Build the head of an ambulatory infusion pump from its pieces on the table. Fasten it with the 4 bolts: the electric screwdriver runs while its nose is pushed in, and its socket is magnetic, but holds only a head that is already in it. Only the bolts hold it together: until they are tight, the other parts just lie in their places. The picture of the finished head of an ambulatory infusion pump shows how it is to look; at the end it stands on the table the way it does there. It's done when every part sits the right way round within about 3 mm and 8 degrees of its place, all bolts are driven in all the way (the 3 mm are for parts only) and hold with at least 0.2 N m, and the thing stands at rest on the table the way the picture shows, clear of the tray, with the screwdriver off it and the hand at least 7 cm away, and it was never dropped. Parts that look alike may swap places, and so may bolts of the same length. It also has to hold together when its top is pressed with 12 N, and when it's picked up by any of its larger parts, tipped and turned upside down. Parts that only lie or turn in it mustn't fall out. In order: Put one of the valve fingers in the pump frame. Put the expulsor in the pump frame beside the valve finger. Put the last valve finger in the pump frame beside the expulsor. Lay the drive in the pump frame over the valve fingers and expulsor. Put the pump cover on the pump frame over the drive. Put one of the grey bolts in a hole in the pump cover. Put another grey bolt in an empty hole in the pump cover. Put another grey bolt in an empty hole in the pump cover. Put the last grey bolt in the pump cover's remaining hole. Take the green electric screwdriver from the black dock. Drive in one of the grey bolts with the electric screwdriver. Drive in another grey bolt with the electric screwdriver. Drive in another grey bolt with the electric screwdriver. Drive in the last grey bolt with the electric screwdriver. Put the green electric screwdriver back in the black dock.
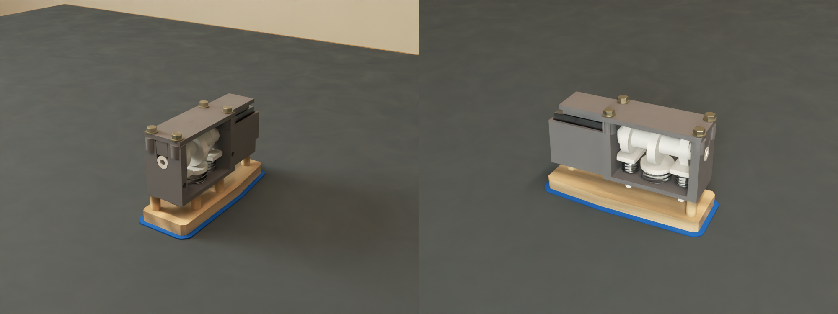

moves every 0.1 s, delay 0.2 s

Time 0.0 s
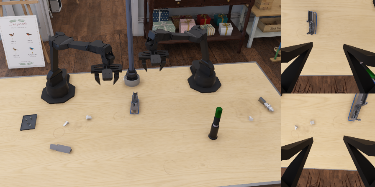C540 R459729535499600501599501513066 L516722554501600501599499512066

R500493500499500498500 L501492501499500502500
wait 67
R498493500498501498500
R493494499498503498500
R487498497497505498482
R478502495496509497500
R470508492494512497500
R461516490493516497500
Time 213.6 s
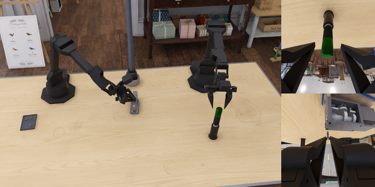C540 R494765546577562514483499599008 L597744507498587450600501497056

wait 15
R506492499
R507494499500500497500
R508495499
R508495499
R508494499
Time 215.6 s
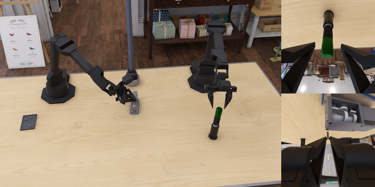C540 R495765546578562514483499599008 L597744507498587450600501497056

R507494499499501498500
hold
R506494498
R505494498500500499500
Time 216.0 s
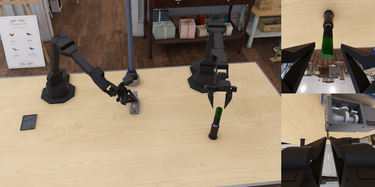C540 R496766547578561514483499599008 L597744507498587450600501498056

R505495498
R505494499
R505493499
R504495499499500499500
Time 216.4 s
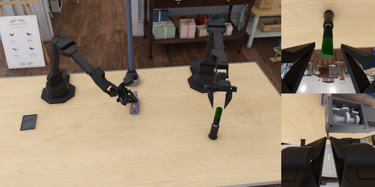C540 R496767546577562514483498599008 L597744507498587450600501498056

R501497498500501499500
R500498498
hold
hold
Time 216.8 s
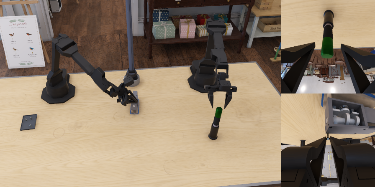C540 R496767546577562514483498599008 L597744507498587450600501498056

hold
hold
hold
R499497499500500496500
R498497499501500493500
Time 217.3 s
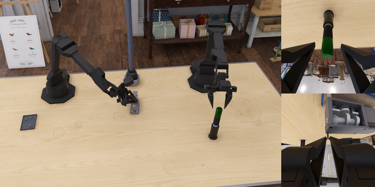C540 R496768546577562514484498599008 L597744507498587450600501498056

R498498499502500490500
R497498499504501488500
R497499498504501487500
R497499498505501487500
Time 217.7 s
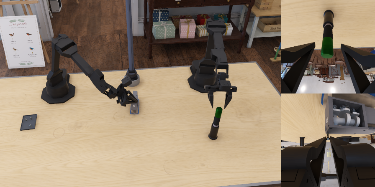C540 R495768547582555516482500598008 L597744507497587450600501498056

R498499498505502487500
R498498498505502489500
R499498498504501491500
R499499499503501493500
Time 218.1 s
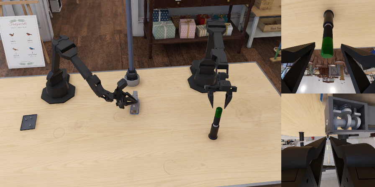C540 R494769546588543517482498598008 L597744507497587450600501498056

R499499499
R499499499
hold
hold
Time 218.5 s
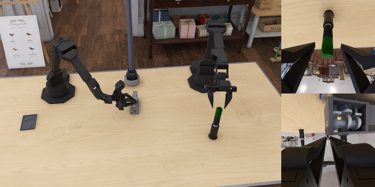C540 R494769546591538518482497598008 L597744507497587450600501498056

hold
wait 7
R500498499500500500515
R500498499500500500507
hold
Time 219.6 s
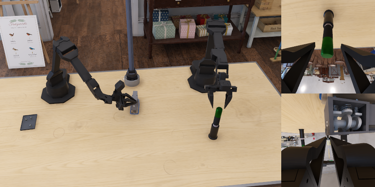C540 R494770546591538518482497598009 L597743507497587450600501498056

R500497498
hold
hold
hold
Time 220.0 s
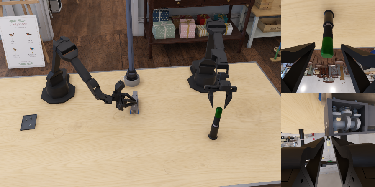C540 R494770547591538518482497598015 L597743507497587450600501498056

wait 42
R501495498
R500489498499500498500
R498483498499500497500
R496478498
R492473497
R485469496
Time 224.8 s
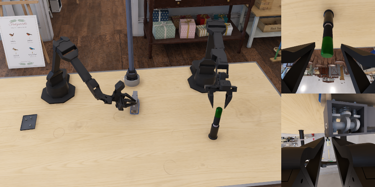C540 R493770547590539518482496598015 L597743507497586450600502498056

R477468494498501498500
R467469492498501500500
R457471491499502503500
R448475491500503506500
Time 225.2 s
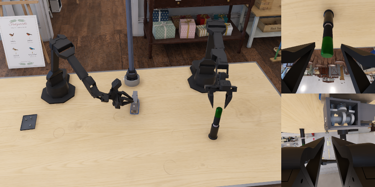C540 R487765545590540518483496598015 L597743507497586450600502498056

R440480491500504508500
R435485491500505510500
R432489492500505512500
R432493492500506513500
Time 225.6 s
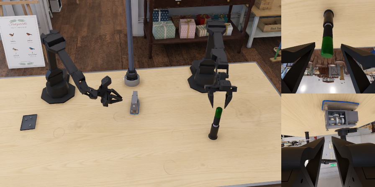C540 R469760542586548515488492599015 L597743507497586450600502498056

R432496493500507514500
R432500493500508514500
R433502493500508515500
R433504493501508515500
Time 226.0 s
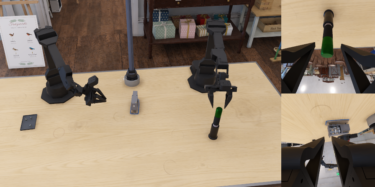C540 R448761539578561509498488599015 L597743507497586450600502498056

R433505494501509516500
R432505493502510516500
R432505492502511517500
R432504490503512517500
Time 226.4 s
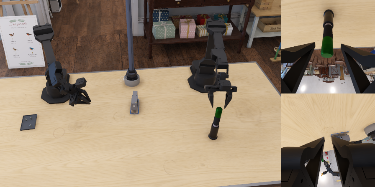C540 R426763536567574503511486598015 L597743507497586450600502498056

R433504489503512518500
R432504490503513518500
R432503490503514519500
R431504490504516520500
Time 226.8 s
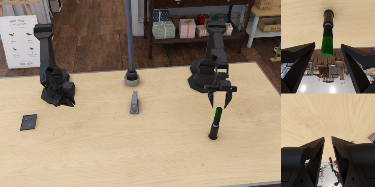C540 R404767533551586500528484595015 L597743507497586450600502498056

R432506490506517520500
R432507489506517520500
R431510489506518520500
R431513489506518520500
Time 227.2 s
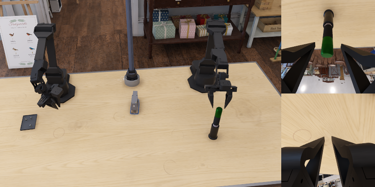C540 R383770531531595499549485586015 L597743507497586450600502498056

R431515489505518520500
R431516488504517520500
R433515488504516520500
R439513489503514518500
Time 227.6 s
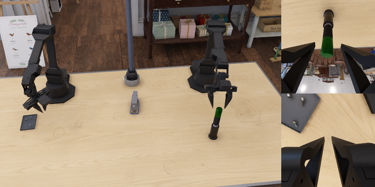C540 R361776528510600503568492573015 L597743507497586450600502498056

R447511490502511515500
R458507491501508511500
R469504492500505508500
R480501493499503506500
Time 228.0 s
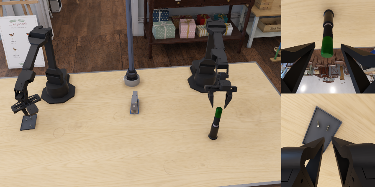C540 R344781527493600507578501562015 L597743507497586450600502498056

hold
R494497494
hold
hold
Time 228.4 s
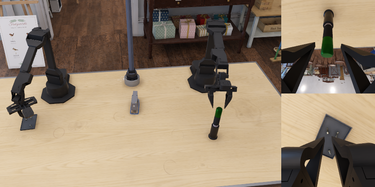C540 R340782526489599508580504560015 L597743507497586450600502498056

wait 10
R497497495
R497501497499500500500
R497507500500500500500
R497514502
R496519504
R496518504
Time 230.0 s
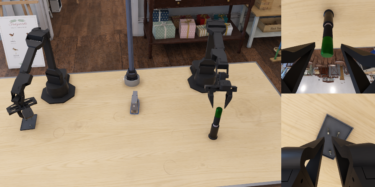C540 R340784526489599509580503560015 L597743507497586450600502498056

R496515503
R497511502
R498508501
hold
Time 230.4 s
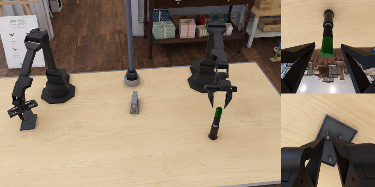C540 R339789527489599509580503560015 L597743507497586450600502498056

hold
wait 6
R499497498499500501500
R499495497498500501485
hold
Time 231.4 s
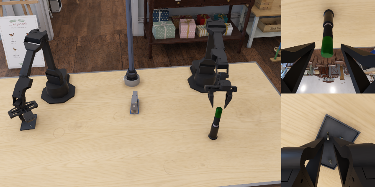C540 R339790527489599509580503560015 L597743507497586450600502498056

R498495496
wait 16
R498493496
R498489495
R499484494497500501500
R500478493496499501500
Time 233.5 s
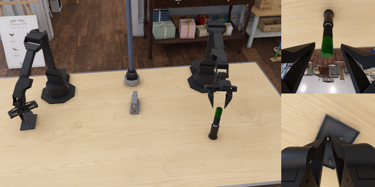C540 R339790527489599509580503560008 L597743507497586450600502498056

R506474494496497500500
R516472497496495498500
R529473499495493496500
R541474501493490493500
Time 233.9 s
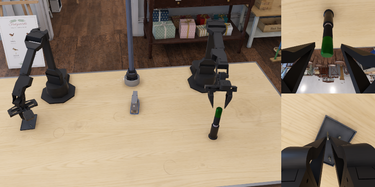C540 R340786528490599508579503561008 L597743507497586450600502498056

R552479503491488491500
R560483504490486489500
R565486505490485488500
R567487505490484487500
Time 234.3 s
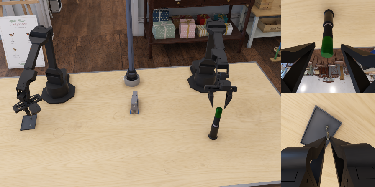C540 R350780528496600503573501568008 L597743507497586450600502498056

R568487506490484487500
R568487506490485487500
R569487506491485487500
R568486506492485486500
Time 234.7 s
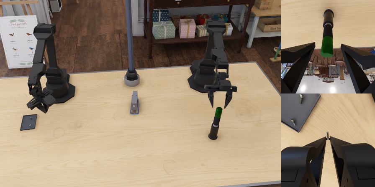C540 R374776531512599493558499581008 L597743507497586450600502498056

R569484506492485486500
R569481504491485485500
R571481504491485485500
R570484504493486485500
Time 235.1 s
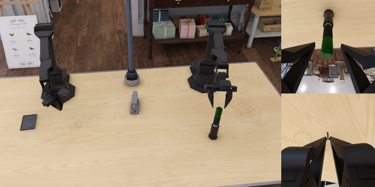C540 R396773533527596490543497590008 L597743507497586450600502498056

R571485504494486485500
R571485504495487486500
R571484505495487486500
R571482505495487485500
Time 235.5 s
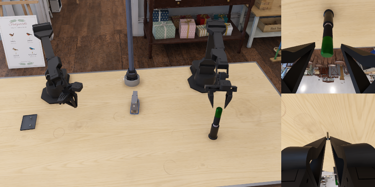C540 R417769536543590490527497596008 L597743507497586450600502498056

R571482506496487485500
R571482506497488485500
R572482506497489485500
R572482506498489485500
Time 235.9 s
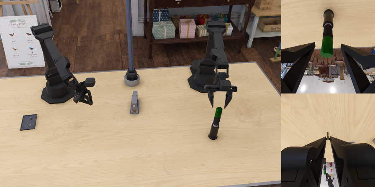C540 R439766540557582495511498599008 L597743507497586450600502498056

R571481506498490485500
R571481506499490486500
R569481507499490486500
R566483508500490487500
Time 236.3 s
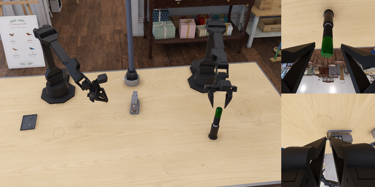C540 R461762543568573503498499600008 L597743507497586450600502498056

R559487507500492489500
R550492505501494491500
R539497503500496493500
R528501500
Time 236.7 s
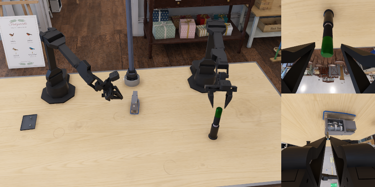C540 R480760546575565511487499599008 L597743507497586450600502498056

R520503498
R514502497
R510500497
hold
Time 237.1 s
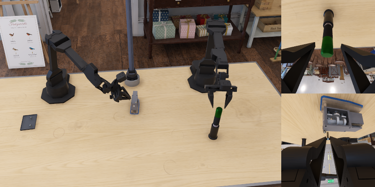C540 R487763547577562514483499599008 L597743507497586450600502498056

R507494498
hold
R506492498499500497500
hold
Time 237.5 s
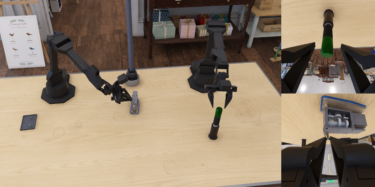C540 R488765547577562513484499599008 L597743507497586450600502498056

hold
hold
hold
hold
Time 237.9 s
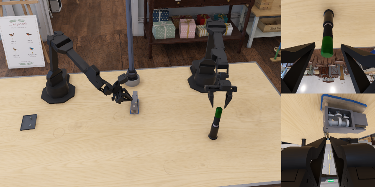C540 R489764547578562513484499599008 L597743507497586450600502498056

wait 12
R504494497500500498500
R504496497501500498500
R505497497
R506497497
R507496497
R507495497499501498500
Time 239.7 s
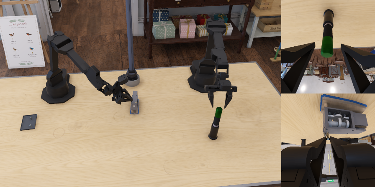C540 R489766547578562514483498599008 L597743507497586450600502498056

R506494497
R505494498
R505494498499500499500
R505495499500500499500
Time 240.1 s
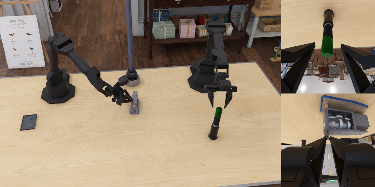C540 R490767547578562514484498599008 L597743507497586450600502498056

R506495499
R505495500
R502497500499499499500
R500500500500499500500
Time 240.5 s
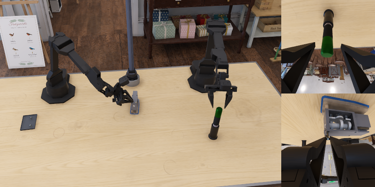C540 R490767546577562514484497599008 L597743507497586450600502498056

R499500500
R499500500
hold
hold
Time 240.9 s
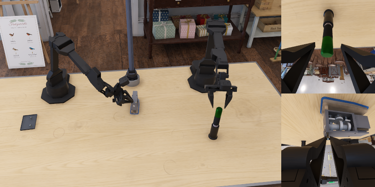C540 R490768547577562515484497599008 L597743507497586450600502498056

hold
R499498499500500498500
R499498499501500495500
R498498499502501492500
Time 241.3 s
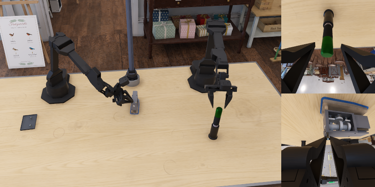C540 R490768547577562515483497599008 L597743507497586450600502498056

R497498498503501489500
R497498498504501488500
R497498498504501487500
R498499498504502487500
